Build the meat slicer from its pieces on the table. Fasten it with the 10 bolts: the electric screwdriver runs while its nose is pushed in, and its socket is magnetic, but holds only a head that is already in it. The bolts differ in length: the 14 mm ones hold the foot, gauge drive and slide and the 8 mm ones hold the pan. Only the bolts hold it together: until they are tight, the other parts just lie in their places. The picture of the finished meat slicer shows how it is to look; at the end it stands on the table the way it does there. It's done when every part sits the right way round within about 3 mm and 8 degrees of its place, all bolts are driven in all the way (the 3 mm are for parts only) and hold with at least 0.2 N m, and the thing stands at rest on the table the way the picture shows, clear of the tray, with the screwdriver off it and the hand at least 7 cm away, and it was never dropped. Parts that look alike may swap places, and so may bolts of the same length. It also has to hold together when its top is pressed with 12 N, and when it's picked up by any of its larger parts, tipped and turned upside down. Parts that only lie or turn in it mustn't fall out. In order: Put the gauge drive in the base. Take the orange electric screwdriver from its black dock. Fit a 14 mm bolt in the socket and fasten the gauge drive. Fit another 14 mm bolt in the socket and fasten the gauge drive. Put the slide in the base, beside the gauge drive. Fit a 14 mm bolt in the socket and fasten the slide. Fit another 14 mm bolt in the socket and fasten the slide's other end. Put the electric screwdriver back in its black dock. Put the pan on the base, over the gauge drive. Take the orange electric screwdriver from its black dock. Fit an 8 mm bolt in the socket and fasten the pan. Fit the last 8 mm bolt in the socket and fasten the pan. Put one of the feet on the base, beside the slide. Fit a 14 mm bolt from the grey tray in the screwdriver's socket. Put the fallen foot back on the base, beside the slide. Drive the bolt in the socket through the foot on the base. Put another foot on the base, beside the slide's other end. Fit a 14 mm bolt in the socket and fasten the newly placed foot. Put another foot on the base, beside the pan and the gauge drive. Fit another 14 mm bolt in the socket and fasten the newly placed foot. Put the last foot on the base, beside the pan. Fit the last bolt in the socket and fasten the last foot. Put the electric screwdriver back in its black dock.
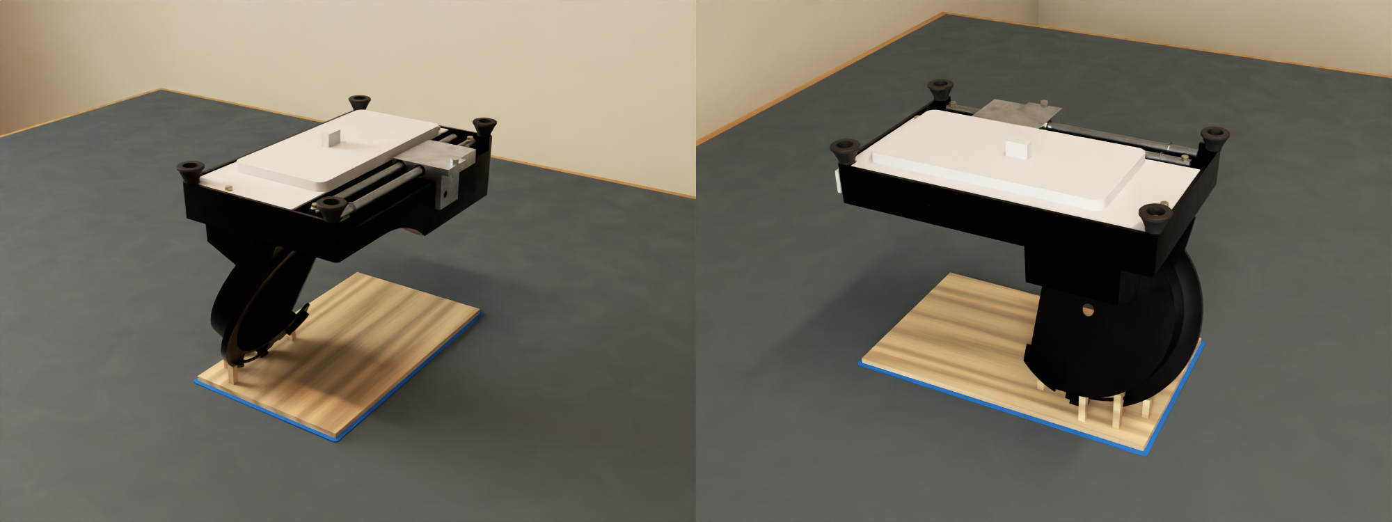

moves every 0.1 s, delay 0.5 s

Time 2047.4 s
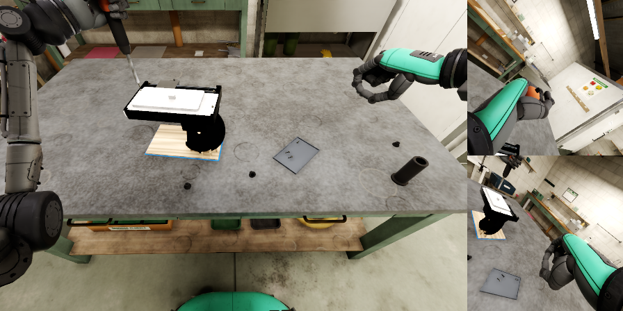C551 R571562343475591534447458574000t517541606i520552607m507544565r490543557l478541552e618568239 L449522379598492518519509402000t536436603i520464570m505465569r491468564l478468559e416576276

hold
hold
Lr500487491
Lm500492488
hold
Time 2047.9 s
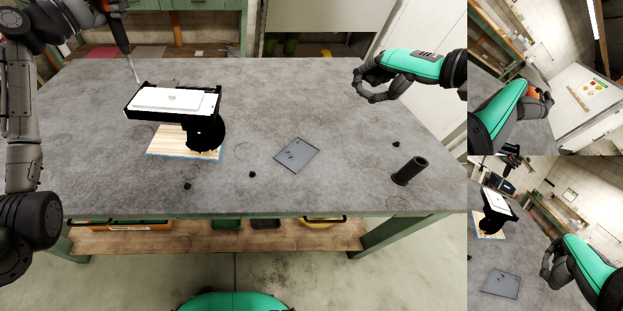C551 R571562343475591534447458574000t517541606i520552607m507544565r490543557l478541552e618568239 L449522379598492518519509402000t536436603i520464570m506465570r490468563l478468559e416576276

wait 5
Lr500487491
Ri500497499
Rt501500502i499502504
Rt500486514i496519516m500499502r500499501 Lm499492488
Rt498465519i495540518m499501504r500498503l501500502 Ll499490490
Rt499454513i498544510m499499508r500499503l500500503
Rt498463503i500532499m500499507r500499507l500499503
Rt499480498i501515497m500499505l501498505
Rt499491498l501498503
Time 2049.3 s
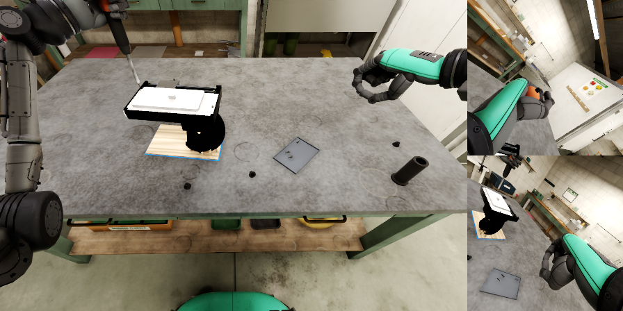C551 R571562343475591534447458574000t518541607i519553609m507544565r490543557l478541552e618568239 L449522379598492518519509402000t536436603i520464570m506465570r491468564l478468559e416576276

Rr500500502l500499503 Lm500492488
Ll500490490
hold
hold
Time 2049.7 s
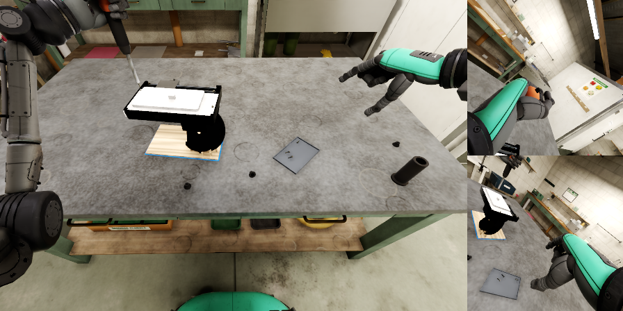C551 R571562343475591534447458574060t516497625i515600625m506543572r490541562l478541555e618568239 L449522379598492518519509402000t536436603i520464570m505465570r491468564l478468559e416576276

hold
Lm501492488
hold
Lr501487491
hold
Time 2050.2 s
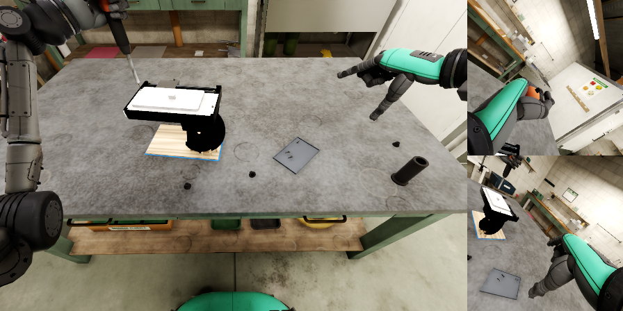C551 R571562343475591534447458574071t515488623i515606624m506543574r490540566l479539559e618568239 L449522379598492518519509402000t536436603i520464570m505465570r491468564l478468559e416576276

hold
R499501499t500507501i500497501
R494505498502497498500i500496501 Lr500487491
R488511496503494496500t500508501i500493501
R480520492505490493500t500506501i500493501 Lm500492487
R473528490508486491500t500506500i500493500
R469533490509484490500t500505500i500494500
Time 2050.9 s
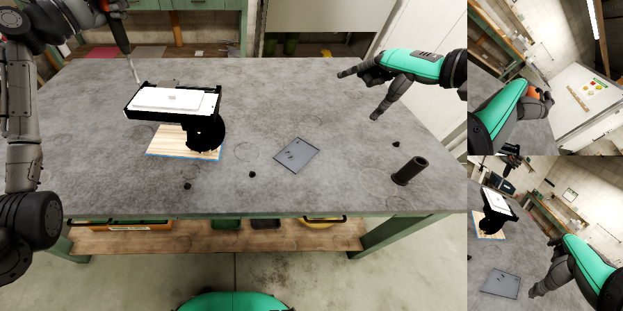C551 R571562343475591534447458574072t515488623i515606624m506543574r490540566l479539559e618568239 L449522379598492518519509402000t536436603i520464570m506465570r491468564l478468559e416576276

R467536490509483489500t500506500i500493500
R467536489509483488500t500505500i500494500
R467535489509483488500t500508500i500492500 Lm499492488
R467535490509483489500t500505500
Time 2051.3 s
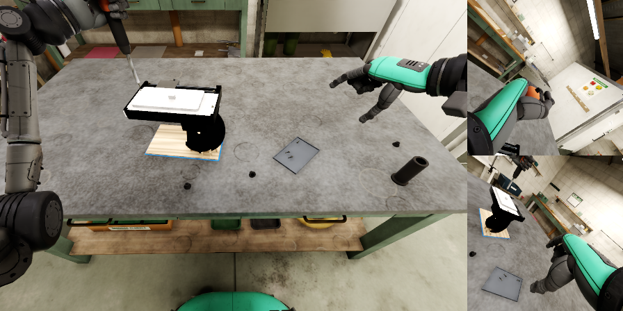C551 R566567342478591536438459567058t515497624i515598625m506543574r490540566l479539559e617570238 L449522379598492518519509402000t536436603i520464570m506465570r491468564l478468559e416576276

R468535491509483489500t500506500i500494500 Lr499487491
R468536490510482489500i500495500
R468536490510482489500t500506500i500495500
R469536489509483489500t500503500i500495500
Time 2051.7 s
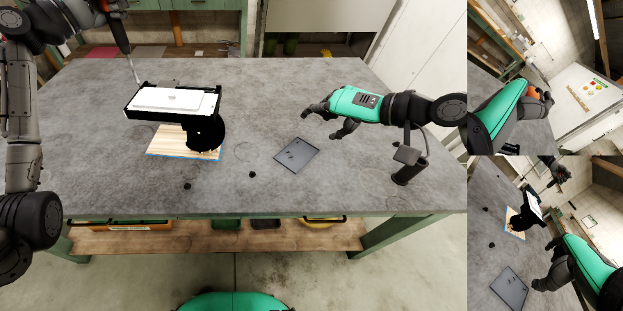C551 R550584337484588544416465540046t515505624i515588625m506543574r490540566l479539559e613576237 L449522379598492518519509402000t536436603i520464570m506465570r491468564l478468559e416576276

R470535489509483489500t500506500i500495500
R470534489509484489500t500503500i500495500 Lm500492487
R472530490508486491500t500504500i500495500
R480522493506489493500t500504500
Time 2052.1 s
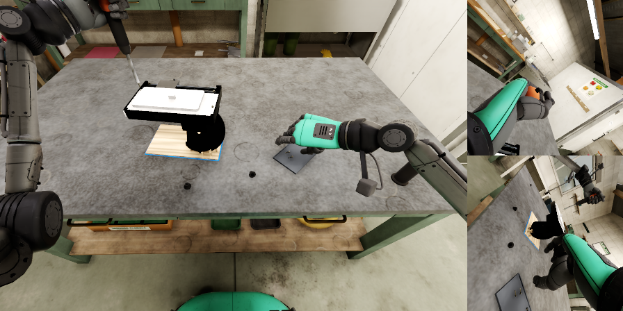C551 R538598334486585551404475516036t515511624i515581625m506543574r490540566l479539559e610579238 L449522379598492518519509402000t536436603i520464570m505465570r491468564l478468559e416576276

R488514495503493495500t500504500
R495507497501497498500i500497500
Rt500507499i500491499m500500498r500500498l500500499 Lm501492488
Rt501512497i501487497m500500497r500500497l501500497
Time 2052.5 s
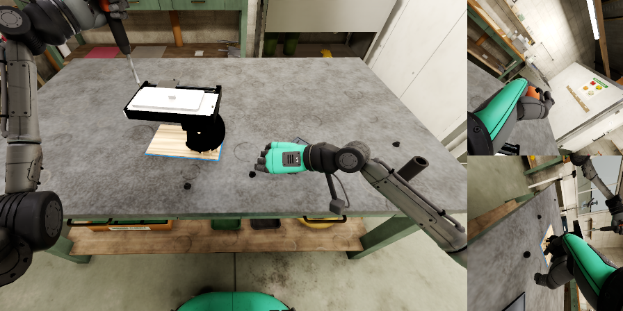C551 R524613330486579559401491488027t515517624i515575625m506543574r490540566l479539559e604584241 L449522379598492518519509402000t536436603i520464570m505465570r491468564l478468559e416576276

Rt499500500i500503500m500500501r500500501l500500501
Rt499495501i499508501r500500501
Rl500500502
hold
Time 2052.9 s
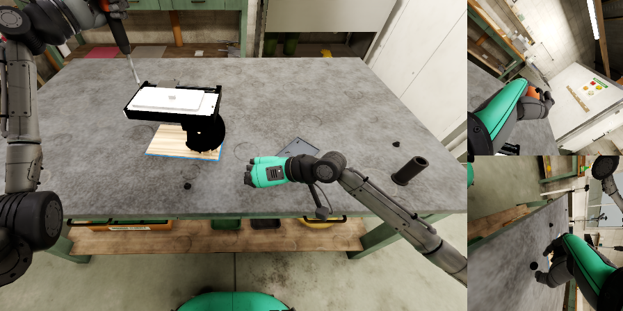C551 R518621328485577562403500477022t515521624i516572625m506543574r490540566l479539559e601587243 L449522379598492518519509402000t536436603i520464570m505465569r491468564l478468559e416576276

Lr500487492
hold
Lm500492488
Li501491485r500487491
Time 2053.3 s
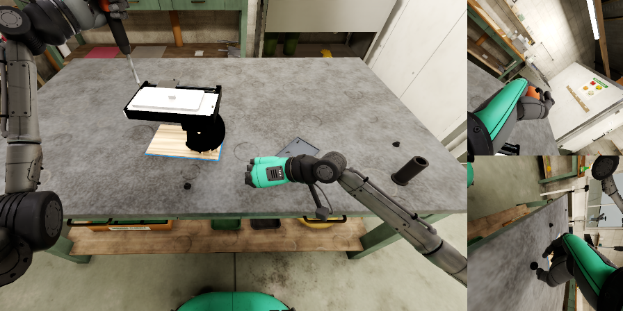C551 R518621328485577562403500477017t515524624i516569625m506543574r490540566l479539559e601587243 L449522379598492518519509402000t536436603i520464570m506465570r491468564l478468559e416576276

hold
hold
hold
hold
hold
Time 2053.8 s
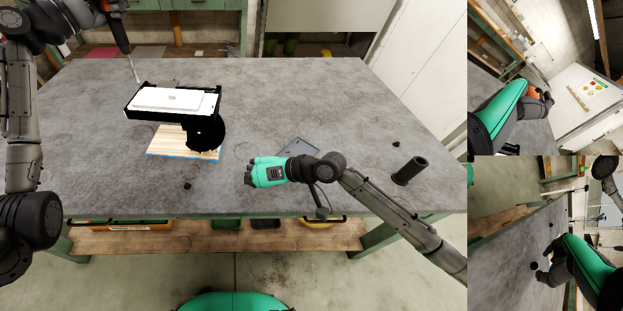C551 R518621328485577562403500477021t515522624i515572625m506543575r490540566l479539560e601586243 L449522379598492518519509402000t536436603i520464570m506465570r491468564l478468559e416576276

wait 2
Lm499492487
hold
Li502491485
R500501501
R499504503
R498507506500501500500
R498511509 Lm500492488
R498512509501501500500
R498511508 Ll500490489
R498507506500501500500
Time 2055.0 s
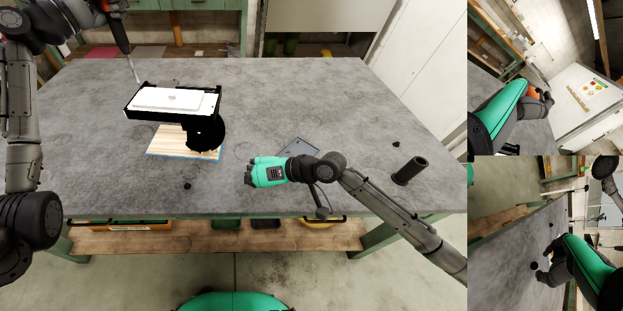C551 R518621329485577562403500477021t515522624i515572625m506543575r490540566l479539560e601587243 L449522379598492518519509402000t536436603i520464570m505465570r491468564l478468559e416576276

R499504503
R500502501 Lm501492487
hold
hold
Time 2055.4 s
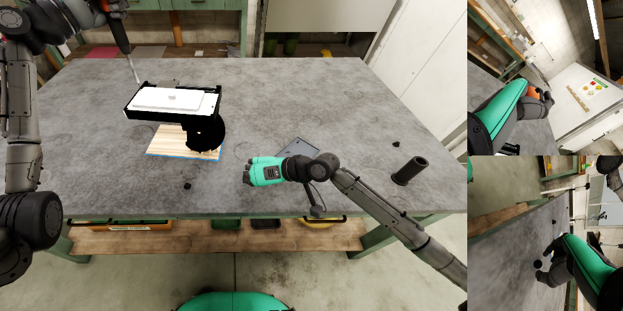C551 R517626332486577563402500478021t515522624i515572625m506543575r490540566l479539560e598589245 L449522379598492518519509402000t536436603i520464570m505465570r491468564l478468559e416576276

Rt501503500i500498500
Rt501506500i500496500
Rt500505500i500496500
Rt500501500i500499500
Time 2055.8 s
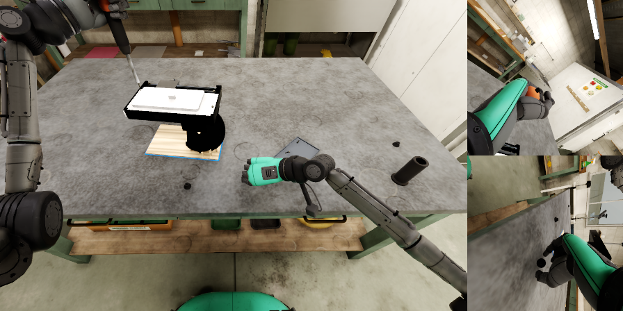C551 R517628334487577563402500479021t515522624i515572625m506543575r490540566l479539560e597589245 L449522379598492518519509402000t536436603i520464570m505465570r491468564l478468559e416576276

Rt500501500i500498500m500500499r500500499l500500499 Lm500492488
Rt500502500m500500498l500500498 Ll500490490
Rm500500498r500500498
Ri500498500m500500498
Rt500502500l500501499
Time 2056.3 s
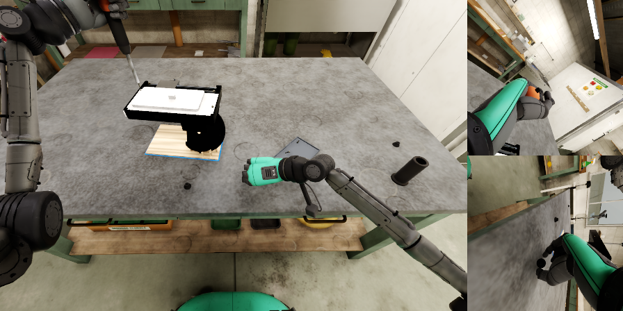C551 R517628334486577563402500479014t515527624i515569625m506543575r490540566l479539560e597589245 L449522379598492518519509402000t536436603i520464570m506465569r491468564l478468559e416576276

Ri500498500
hold
Rt500502500i500498500
Lm499492488
Ri500498499
Rt500502499i500498499
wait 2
Li501491485r501487491
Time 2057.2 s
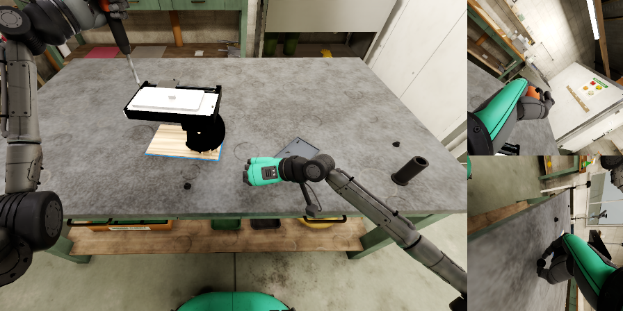C551 R517628334486577563402500479009t515530624i516565625m506543571r490540564l478540557e597589245 L449522379598492518519509402000t536436603i520464570m506465570r491468564l478468559e416576276

hold
Lm500492487
Ll499490490
hold
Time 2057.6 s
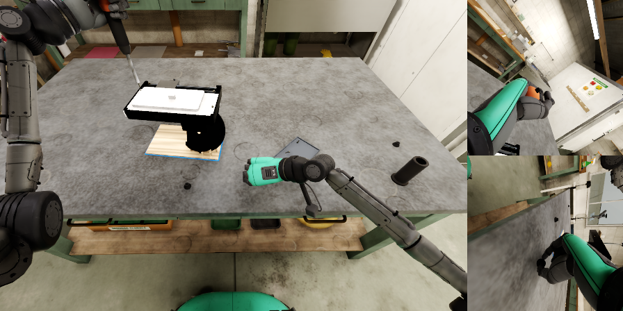C551 R517628334486577563402500479006t516533624i516563625m506543571r490540564l478540557e597589245 L449522379598492518519509402000t536436603i520464570m505465570r491468564l478468559e416576276

Lr500487491
hold
hold
Lm501492488
Li502491485
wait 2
Ll500490490
hold
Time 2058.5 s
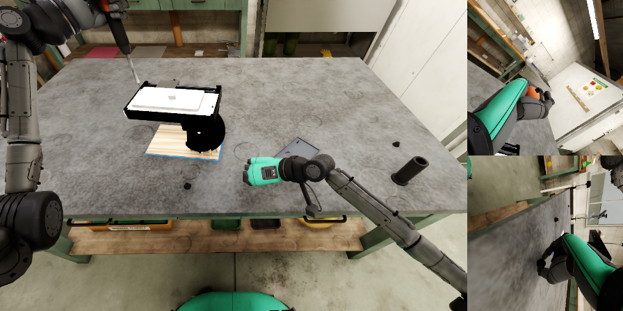C551 R517628334486577563402500479005t516533623i516563625m506543571r490540564l478540557e597589245 L449522379598492518519509402000t536436603i520464570m505465570r491468564l478468559e416576276

Lr499488491
Ri500499500r500500499 Lm500492488
Rm500501499
hold
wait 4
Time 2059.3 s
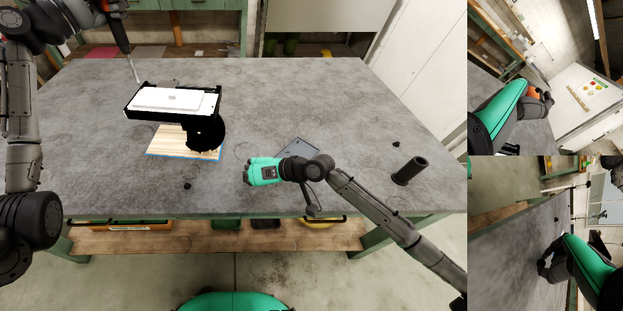C551 R517628334486577563402500479005t516533623i516563625m506543571r490540563l478540557e597589245 L449522379598492518519509402000t536436603i520464570m506465570r491468564l478468559e416576276

Lm499492488
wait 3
Lr500487491
hold
hold
Lm500492487
hold
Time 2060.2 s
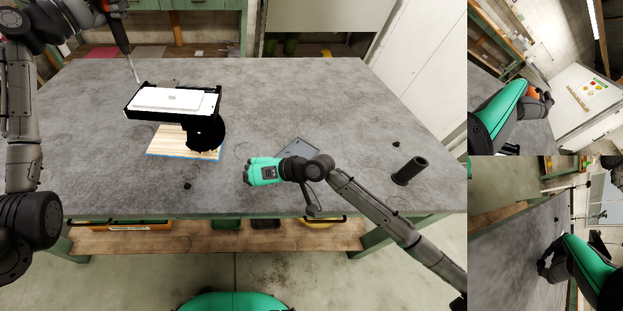C551 R517628334486577563402500479006t516533623i516563625m506544570r490540563l478540557e597589245 L449522379598492518519509402000t536436603i520464570m505465570r491468564l478468559e416576276

Li501491485
hold
Lm501492488
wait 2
Rt500501500i500499500l501500499
Rr500501499
Rm500500499 Lr501487491
hold
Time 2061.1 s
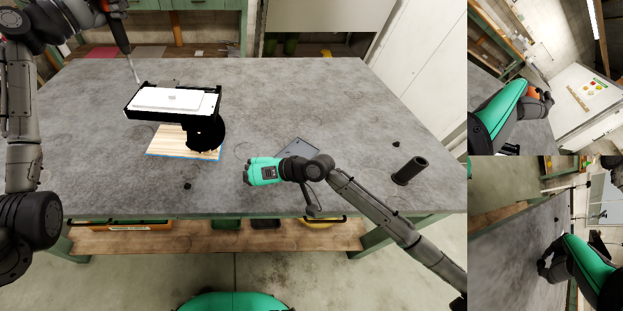C551 R517628334486577563402500479005t516533623i516563625m506544570r490540563l479540557e597589245 L449522379598492518519509402000t536436603i520464570m506465570r491468564l478468559e416576276

hold
Ll499490489
Li502491485m500492488r500487491
hold
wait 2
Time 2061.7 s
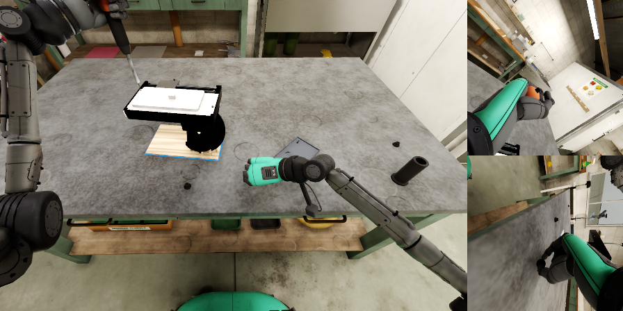C551 R517628334486577563402500479004t516534623i516562625m506544569r490541562l479540556e597589245 L449522379598492518519509402000t536436603i520464570m506465570r491468564l478468559e416576276

hold
hold
Lm499492488l500490490
hold
hold
Lr499487491
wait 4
Rt499497500i499502500m500500501r500500501l500500501 Lm500492488
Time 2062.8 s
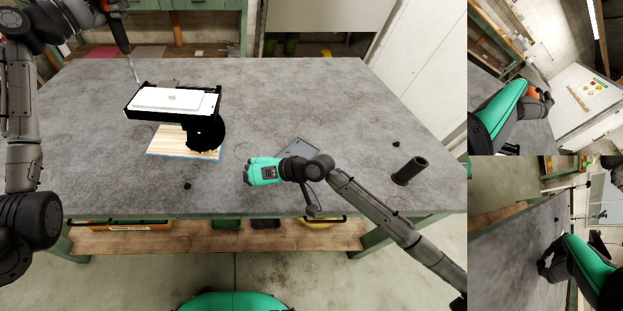C551 R517628334486577563402500479004t516534623i516562625m506544569r490541562l479540556e597589245 L449522379598492518519509402000t536436603i520464570m505465570r491468564l478468559e416576276

Rt499492501i499507501m500499503r500500502l500500502
Rt499489501i499509501m500499504r500499503l500499503
Rr500499503 Lr500487491
Rt500495500m500501502 Lm501492487
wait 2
R500497500
R500488500
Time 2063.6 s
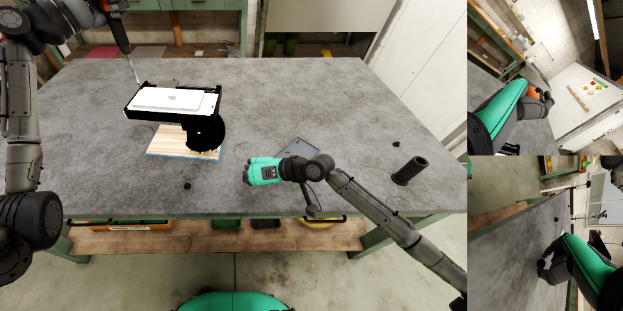C551 R517628334486577563402500479016t515525624i515570626m506543573r490540565l479539559e597589245 L449522379598492518519509402000t536436603i520464570m505465570r491468564l478468559e416576276

R501478500
R501474499
R500476499 Li501491485m500492488
R500486500
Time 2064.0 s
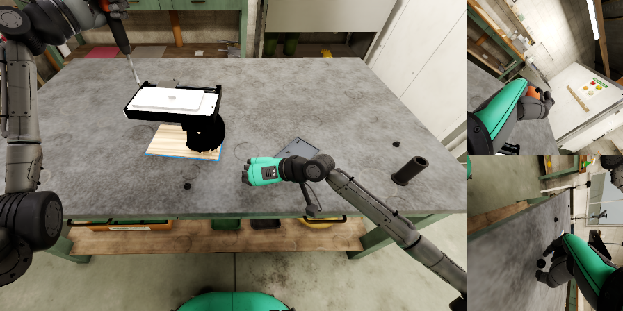C551 R517628334486577563402500479021t515522624i515572626m506544574r490540566l479539559e597589245 L449522379598492518519509402000t536436603i520464570m506465569r491468564l478468559e416576276

hold
hold
R500499499
R500499499
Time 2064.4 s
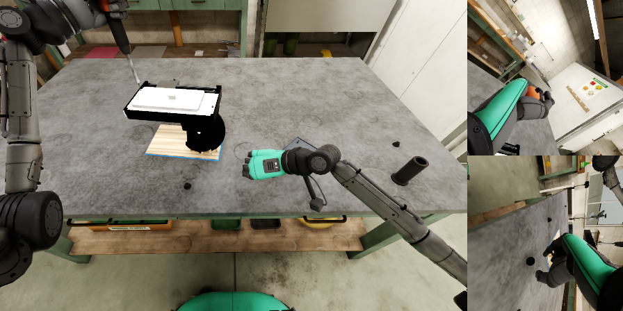C551 R517619334487577563402500479021t515522624i515572626m506544574r490540566l479539559e598587247 L449522379598492518519509402000t536436603i520464570m506465569r491468564l478468559e416576276

hold
hold
hold
hold
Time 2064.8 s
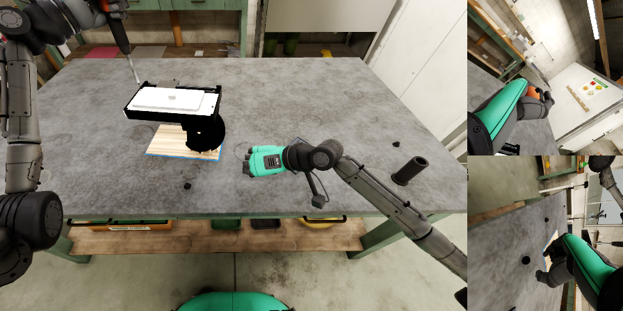C551 R517617334487577563402500479021t515522624i515572626m506544574r490540566l479539559e599587247 L449522379598492518519509402000t536436603i520464570m506465570r491468564l478468559e416576276

hold
hold
Lm499492488
hold
Li502491485
hold
hold
Lm500492488
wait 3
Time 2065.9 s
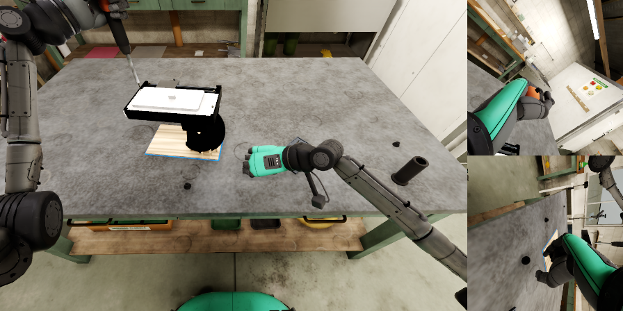C551 R517616334486577563402500479021t515522624i515572626m506544574r490540566l479539559e599587247 L449522379598492518519509402000t536436603i520464570m505465570r491468564l478468559e416576276

hold
hold
Lm501492488
hold
hold
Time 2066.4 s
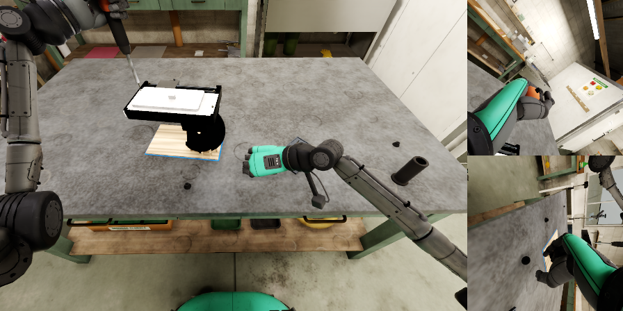C551 R517616334486577563402500479021t515522624i515572626m506544574r490540566l479539559e599587247 L449522379598492518519509402000t536436603i520464570m505465570r491468564l478468559e416576276

Lr501487492
hold
hold
Lr500487491
hold
Lm500492488
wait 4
Lm499492488
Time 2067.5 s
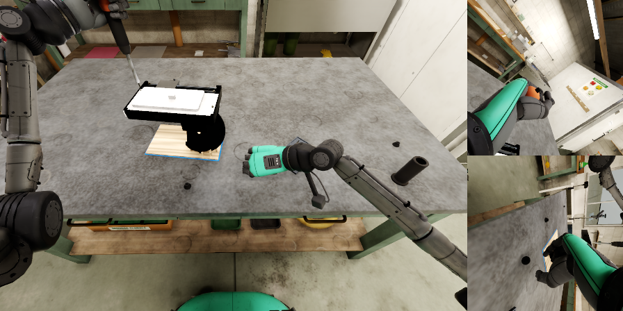C551 R517616334486577563402500479021t515522624i515572626m506544574r490540566l479539559e599587247 L449522379598492518519509402000t536436603i520464570m506465570r491468564l478468559e416576276

hold
Lr499487491
hold
hold
hold
hold
hold
Lm500492487
hold
hold
hold
Lm501492488
Li501491485
Lr500487491
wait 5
Lm500492487
hold
hold
hold
hold
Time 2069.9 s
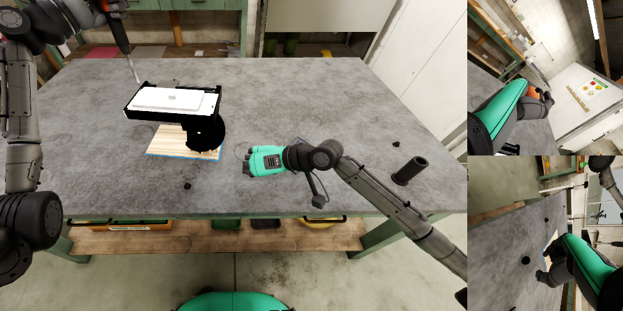C551 R517616334486577563402500479021t515522624i515572626m506544574r490540566l479539559e599587247 L449522379598492518519509402000t536436603i520464570m506465570r491468564l478468559e416576276

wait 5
Li502491485
Lm499492488
hold
hold
hold
hold
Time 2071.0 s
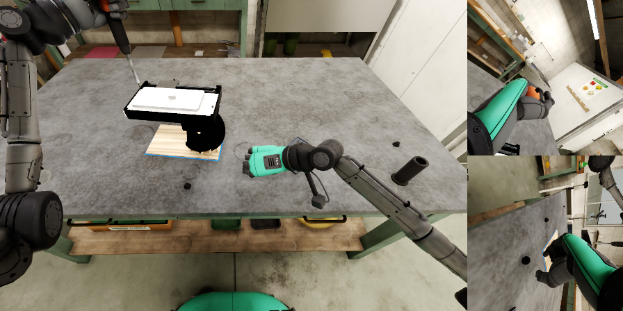C551 R517616334486577563402500479021t515522624i515572626m506544574r490540566l479539559e599587247 L449522379598492518519509402000t536436603i520464570m505465570r491468564l478468559e416576276

Lm500492488
hold
hold
hold
hold
hold
hold
Lm501492488
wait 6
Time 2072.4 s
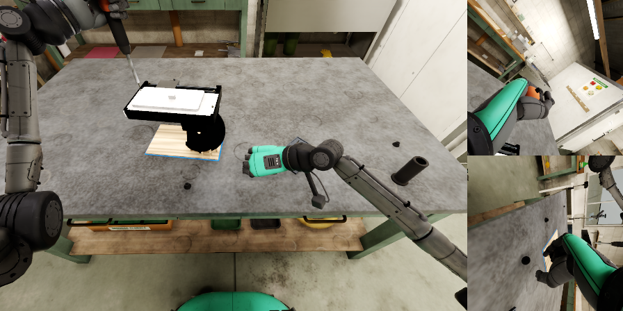C551 R517616334486577563402500479021t515522624i515572626m506544574r490540566l479539559e599587247 L449522379598492518519509402000t536436603i520464570m506465570r491468564l478468559e416576276

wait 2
R501502497e499503496 Lm500492488
R501506494500499500500
R502510493 Lr501487491
R502513494501499500500
R501515498
R500514503500499500500 Lr500487491
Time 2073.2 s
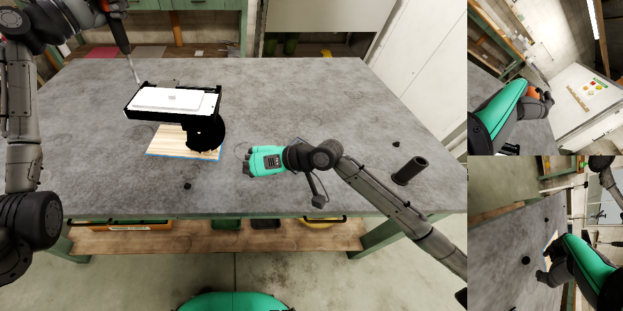C551 R517616334486577563402500479021t515522624i515572626m506544574r490540566l479539559e599587247 L449522379598492518519509402000t536436603i520464570m506465570r491468564l478468559e416576276

R499511503
R499506502 Lm499492487
R499503501
hold
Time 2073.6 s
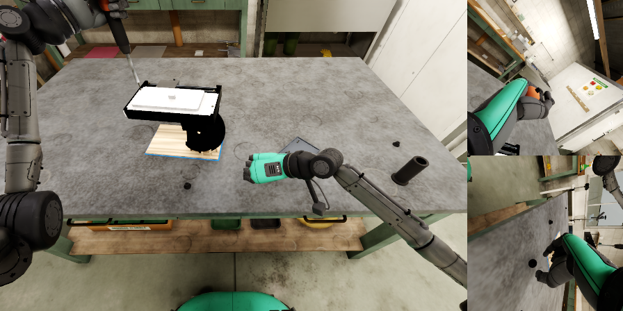C551 R517622332486576563403500478021t515522624i515572626m506544574r490540566l479539559e599588244 L449522379598492518519509402000t536436603i520464570m506465570r491468564l478468559e416576276

hold
hold
hold
hold
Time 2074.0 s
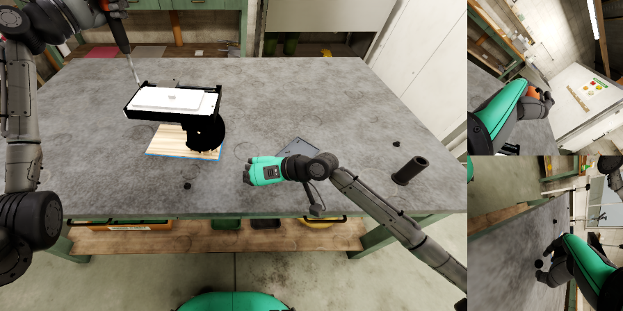C551 R517626333485577563403500477021t515522624i515572626m506544574r490540566l479539559e598588245 L449522379598492518519509402000t536436603i520464570m505465570r491468564l478468559e416575276

Lm500492488
Lr499487491
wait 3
Li501491485
hold
hold
Lm501492488
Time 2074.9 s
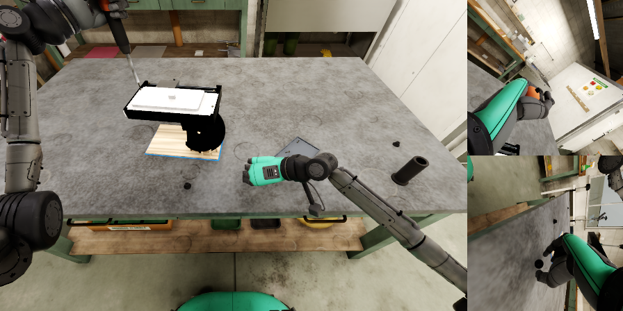C551 R517626333485577563403500477021t515522624i515572626m506544574r490540566l479539559e598589245 L449522379598492518519509402000t536436603i520464570m505465570r491468564l478468559e416576276

hold
hold
Lr500487491
hold
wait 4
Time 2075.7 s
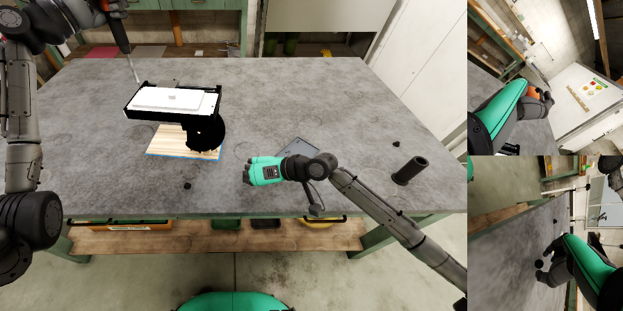C551 R517626333485577563403500477021t515522624i515572626m506544574r490540566l479539559e598589245 L449522379598492518519509402000t536436603i520464570m506465570r491468564l478468559e416576276

Lm500492487
hold
hold
hold
hold
hold
Li502491485
hold
hold
hold
Lm499492488
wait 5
Lm500492488
hold
hold
hold
hold
Lm501492488
hold
hold
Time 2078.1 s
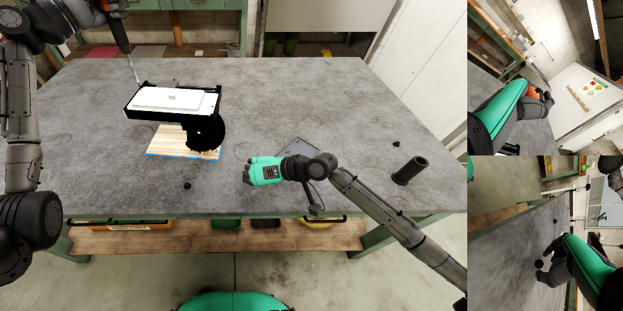C551 R517626333485577563403500477021t515522624i515572626m506544574r490540566l479539559e598589245 L449522379598492518519509402000t536436603i520464570m505465570r491468564l478468559e416576276

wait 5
Lm500492487
hold
hold
Lr501487491
hold
hold
hold
